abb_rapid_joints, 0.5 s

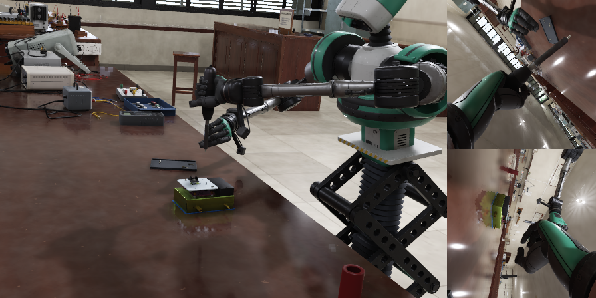R joints 18 57 -32 112 -38 13 24, 543 -136 105, 91 23 -33, -13 94 30, 1, tips 18 35 107, 18 60 108, 6 43 74, -10 40 66, -21 39 59. L joints 104 41 -103 90 2 21 -5, 646 -11 277, 85 -52 -10, 53 84 14, 0, tips 35 -64 103, 20 -40 66, 5 -38 66, -10 -34 61, -22 -33 59. Torso joints 211. Base. Camera 1105 1400 540, -37 -89 -26, -93 36 8
T_ROB_R: MoveAbsJ [18.0,56.7,-32.1,112.2,-37.7,13.3,24.0], vmax, fine, tool0;
T_ROB_R: g_MoveTo 1.0;
T_ROB_R: Set_thumb [17.7,35.2,106.7];
T_ROB_R: Set_index [18.1,59.5,108.0];
T_ROB_R: Set_middle [6.4,43.0,74.3];
T_ROB_R: Set_ring [-9.8,40.3,65.9];
T_ROB_R: Set_little [-20.9,38.7,59.4];
T_ROB_L: MoveAbsJ [104.3,41.5,-102.8,89.5,1.9,21.3,-4.7], vmax, fine, tool0;
T_ROB_L: g_MoveTo 0.0;
T_ROB_L: Set_thumb [34.9,-64.4,102.7];
T_ROB_L: Set_index [20.0,-39.5,65.8];
T_ROB_L: Set_middle [5.1,-38.2,66.1];
T_ROB_L: Set_ring [-9.5,-34.4,61.5];
T_ROB_L: Set_little [-22.4,-32.6,58.6];
Set_torso [210.6];
Set_base [0.0,0.0,0.0];

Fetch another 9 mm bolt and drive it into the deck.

T_ROB_R: MoveAbsJ [12.3,54.7,-28.3,114.8,-31.2,-1.7,29.3], vmax, fine, tool0;
T_ROB_R: g_MoveTo 1.9;
T_ROB_R: Set_thumb [17.7,34.3,106.7];
T_ROB_R: Set_index [18.0,59.1,107.9];
T_ROB_R: Set_middle [6.3,43.2,74.6];
T_ROB_R: Set_ring [-9.9,40.3,66.1];
T_ROB_R: Set_little [-20.6,38.8,59.4];
T_ROB_L: MoveAbsJ [102.2,48.3,-101.9,93.4,1.9,3.4,-4.4], vmax, fine, tool0;
T_ROB_L: Set_thumb [34.4,-65.4,102.1];
T_ROB_L: Set_index [20.2,-45.5,58.6];
T_ROB_L: Set_middle [5.5,-45.2,59.1];
T_ROB_L: Set_ring [-10.5,-41.5,54.7];
T_ROB_L: Set_little [-22.2,-39.6,49.5];
Set_base [-0.1,0.0,0.0];
